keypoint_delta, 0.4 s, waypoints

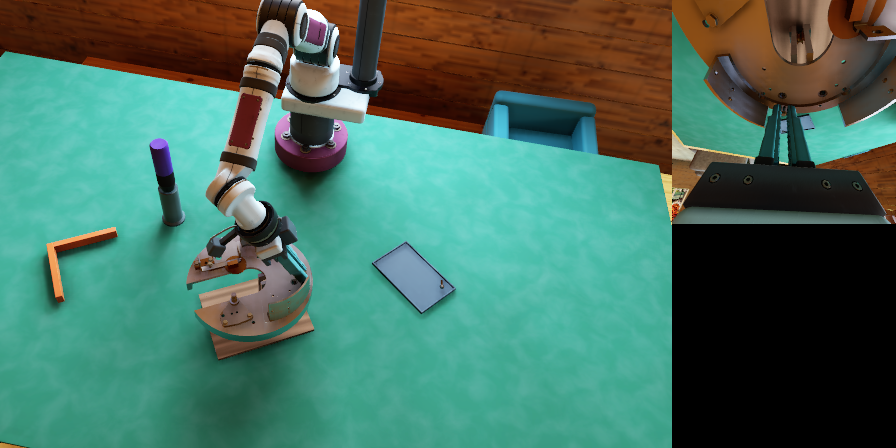R 3 911 631, 44 89 6, -17 2 99, 8. Camera 1042, 6 77 63, 100 -7 0

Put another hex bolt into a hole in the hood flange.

R501502500497502508500502493
